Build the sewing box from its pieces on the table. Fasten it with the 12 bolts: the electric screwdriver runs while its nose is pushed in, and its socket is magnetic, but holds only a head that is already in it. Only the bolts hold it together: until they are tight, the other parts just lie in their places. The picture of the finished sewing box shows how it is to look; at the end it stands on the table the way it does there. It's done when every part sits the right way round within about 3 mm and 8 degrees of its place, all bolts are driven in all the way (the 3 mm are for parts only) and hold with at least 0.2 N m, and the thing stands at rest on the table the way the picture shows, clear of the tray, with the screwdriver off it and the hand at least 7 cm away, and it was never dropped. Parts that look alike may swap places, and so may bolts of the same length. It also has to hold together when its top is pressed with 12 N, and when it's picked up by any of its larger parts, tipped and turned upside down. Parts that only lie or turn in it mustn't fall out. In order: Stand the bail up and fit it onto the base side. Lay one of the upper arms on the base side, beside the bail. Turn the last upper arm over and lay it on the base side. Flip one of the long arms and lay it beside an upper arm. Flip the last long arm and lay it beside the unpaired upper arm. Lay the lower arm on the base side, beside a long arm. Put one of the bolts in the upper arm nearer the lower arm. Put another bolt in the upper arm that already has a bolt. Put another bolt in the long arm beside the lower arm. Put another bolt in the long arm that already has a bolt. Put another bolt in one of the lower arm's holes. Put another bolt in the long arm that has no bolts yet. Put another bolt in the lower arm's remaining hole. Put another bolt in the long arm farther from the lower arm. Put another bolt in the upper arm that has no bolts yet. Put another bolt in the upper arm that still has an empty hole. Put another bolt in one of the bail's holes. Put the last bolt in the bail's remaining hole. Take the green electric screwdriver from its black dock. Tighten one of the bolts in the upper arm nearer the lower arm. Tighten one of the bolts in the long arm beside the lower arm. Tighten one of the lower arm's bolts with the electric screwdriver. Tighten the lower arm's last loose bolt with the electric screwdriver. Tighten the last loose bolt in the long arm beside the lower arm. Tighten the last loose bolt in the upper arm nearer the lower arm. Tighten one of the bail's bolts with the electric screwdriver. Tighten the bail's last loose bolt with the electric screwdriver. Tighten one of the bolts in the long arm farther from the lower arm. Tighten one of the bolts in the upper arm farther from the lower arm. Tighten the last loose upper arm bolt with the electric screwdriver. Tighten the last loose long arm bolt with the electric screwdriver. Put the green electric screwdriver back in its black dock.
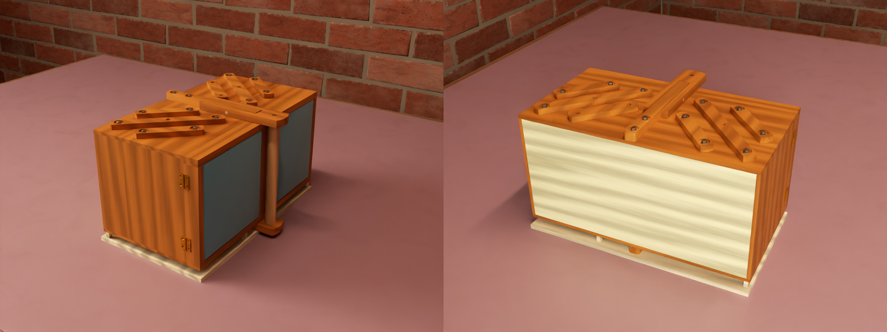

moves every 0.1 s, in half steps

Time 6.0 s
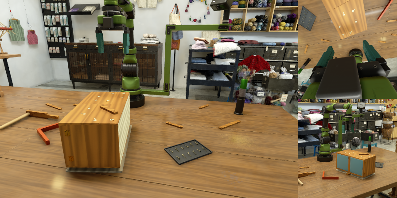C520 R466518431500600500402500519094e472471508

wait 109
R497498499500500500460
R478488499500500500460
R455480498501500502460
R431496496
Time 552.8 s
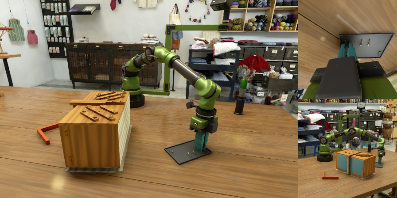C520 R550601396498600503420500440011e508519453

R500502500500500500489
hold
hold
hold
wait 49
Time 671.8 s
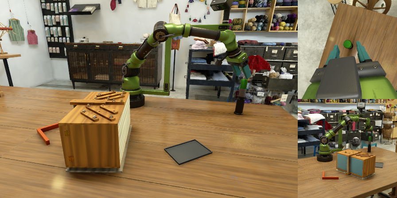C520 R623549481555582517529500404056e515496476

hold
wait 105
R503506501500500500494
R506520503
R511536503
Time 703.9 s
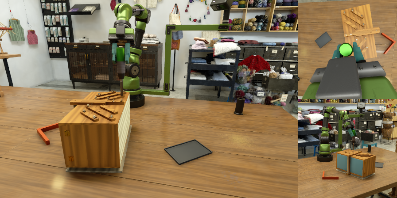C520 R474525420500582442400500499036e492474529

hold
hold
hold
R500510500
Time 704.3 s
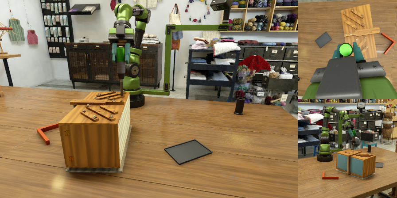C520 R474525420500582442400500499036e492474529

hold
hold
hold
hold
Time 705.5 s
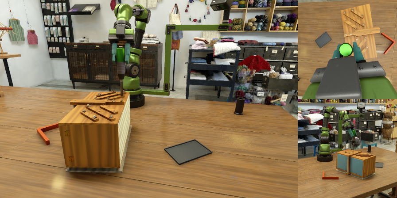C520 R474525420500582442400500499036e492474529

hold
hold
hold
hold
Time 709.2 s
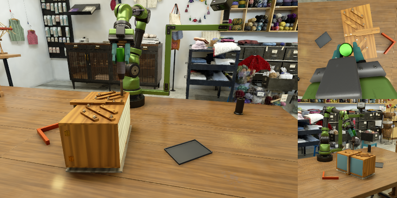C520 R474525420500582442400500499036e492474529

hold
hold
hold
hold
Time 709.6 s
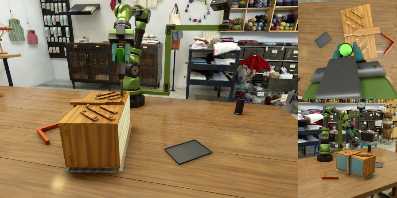C520 R474525420500582442400500499036e492474529

hold
hold
hold
hold
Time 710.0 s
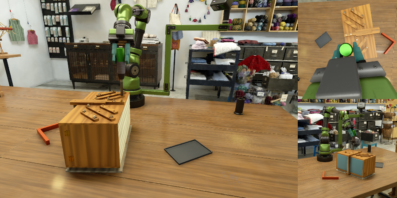C520 R474525420500582442400500499036e492474529

hold
hold
R500506500
R500498500
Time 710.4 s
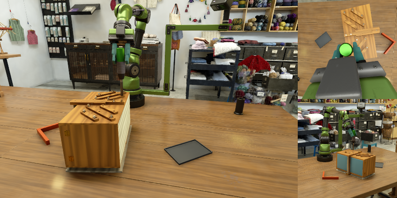C520 R474525420500582442400500499036e492474529

R500488500
R500486500
R499478503
R500468516
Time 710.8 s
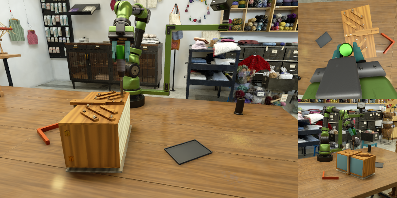C520 R475523420501582443400500499036e492474529

R499460531
R499464542
R498480548502500499500
R499498538e522514526
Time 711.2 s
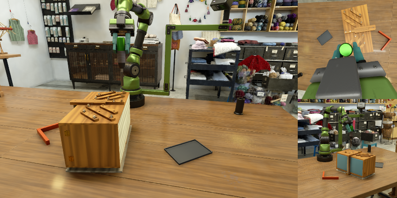C520 R474516427501582443400500499036e496476535

R500510523
R500512512
R500504504
hold
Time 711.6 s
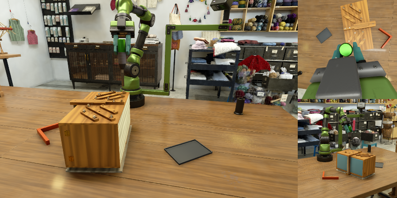C520 R474518432501582443400500499036e498478538

hold
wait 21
R500506500
R501516497
R502518496
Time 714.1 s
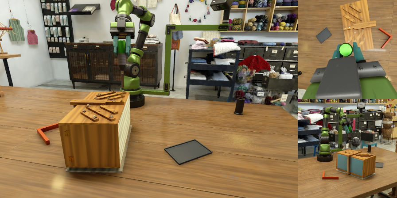C520 R474519432501582443400500499036e498478538

R501514497
R500510500
R500506500
R501504502
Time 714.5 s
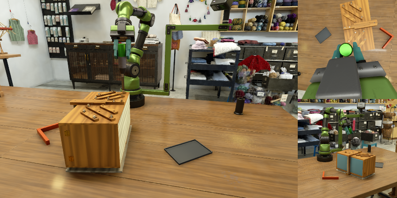C520 R474522431501582443400500499036e498478537

R500502504
R500502504
R502502503
R502504503
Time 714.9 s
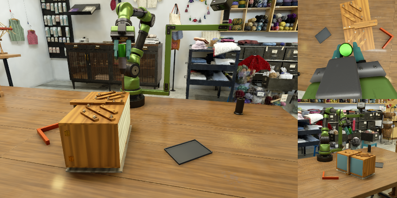C520 R474522432500582443400500499036e498478538

R501508502
R500510500
R500512500
R500512500
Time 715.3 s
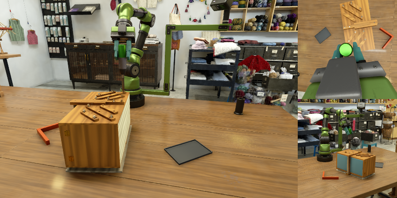C520 R474523432500582443400500499036e498478539

R500510500
hold
R500508500
hold
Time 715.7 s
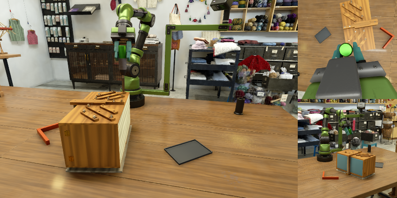C520 R474523432501582443400500499036e498478538

hold
hold
hold
hold
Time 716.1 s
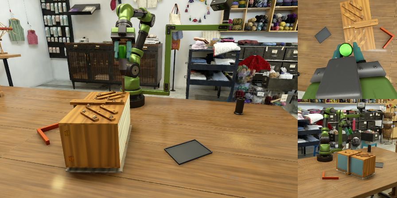C520 R474524432501582443400500499036e498478538

hold
R500508500
hold
hold
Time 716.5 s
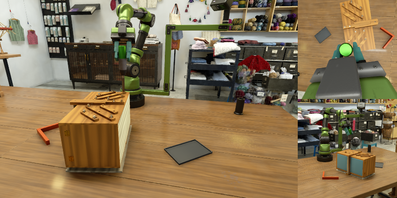C520 R474524432501582443400500499036e498478538

R500508500
hold
hold
R500508500
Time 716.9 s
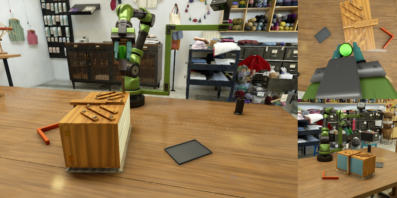C520 R474524432500582443400500499036e498478538

R500510500
hold
hold
hold
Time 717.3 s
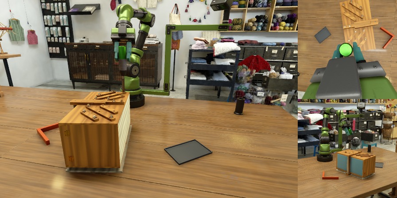C520 R474524432500582443400500499036e498478538

hold
hold
hold
R498508501
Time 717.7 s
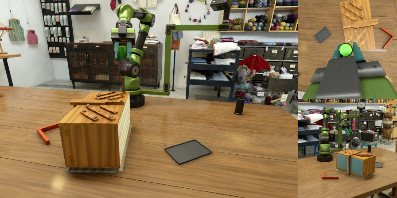C520 R475524432500582443400500499036e498478538

hold
hold
R500508500
R500510500
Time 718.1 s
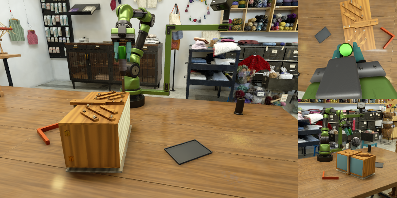C520 R474524432501582443400500499036e498478539

R499512498
hold
hold
hold
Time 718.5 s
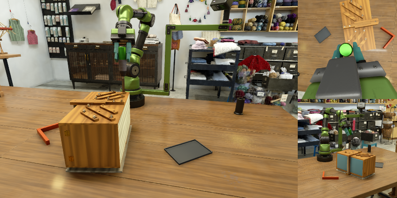C520 R474525432501582443400500499036e498478538

hold
R500508500
hold
hold
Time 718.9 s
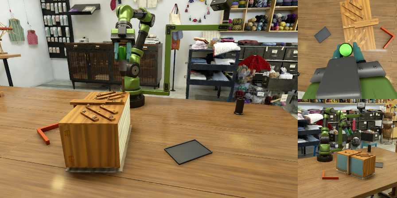C520 R474525432501582443400500499036e498478538

hold
hold
hold
hold
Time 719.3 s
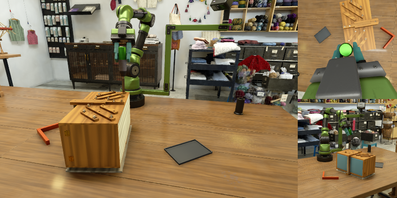C520 R474525432501582443400500499036e498478538

hold
hold
R500508500
hold
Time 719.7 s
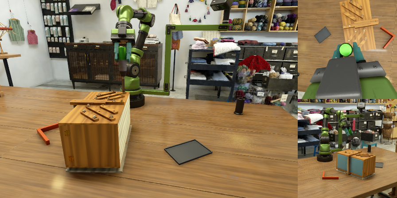C520 R474525432501582443400500499036e498478538

R500510500
hold
hold
hold
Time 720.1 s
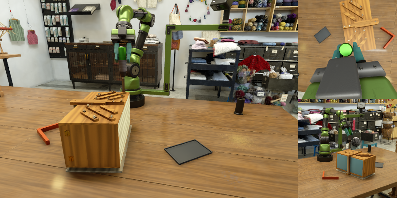C520 R474525432501582443400500499036e498478538

hold
hold
hold
hold
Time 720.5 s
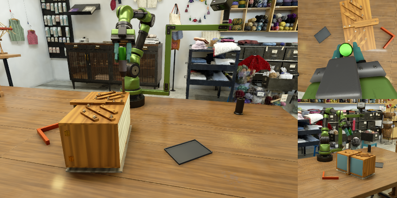C520 R474525432501582443400500499036e498478538

hold
hold
hold
hold
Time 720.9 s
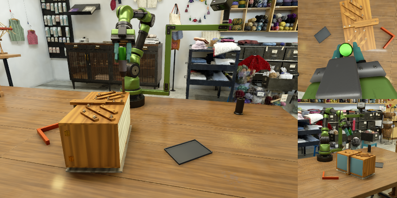C520 R474525432501582443400500499036e498478538

hold
hold
hold
hold
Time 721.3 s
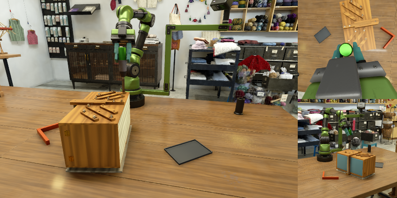C520 R474525432501582443400500499036e498478538

hold
hold
hold
hold
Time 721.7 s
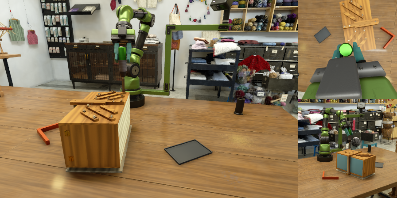C520 R474525432501582443400500499036e498478538

hold
hold
hold
hold
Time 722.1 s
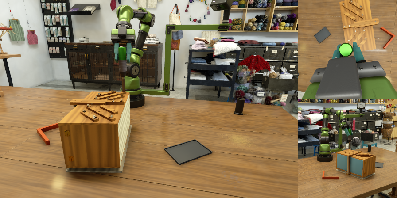C520 R474525432501582443400500499036e498478538

hold
hold
hold
R500504500
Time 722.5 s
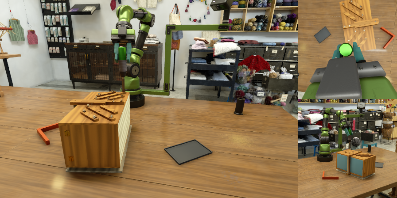C520 R474525432501582443400500499036e498478538

R500494500
R500486500
R500484500
R494474501
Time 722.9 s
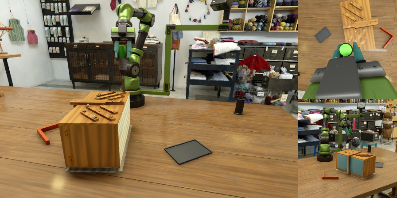C520 R475523432501583444400500499036e498478538

R479464500
R464460502
R452468505
R452486505
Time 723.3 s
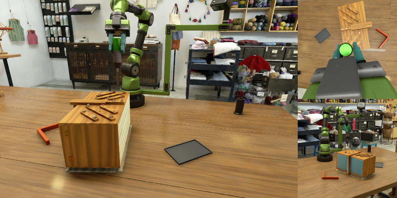C520 R468516433501583444400500499036e495477537

R465504504
R480512502
hold
R498502501499502498500
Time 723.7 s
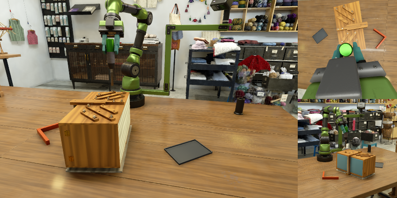C520 R463517433501582443400500499036e494476536

hold
R500498500500500500500
hold
hold
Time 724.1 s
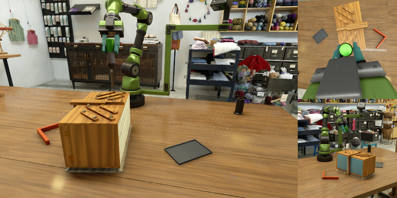C520 R463517433501582443400501499036e494476536

hold
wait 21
R498502501
R497510499
R496518498e505500497
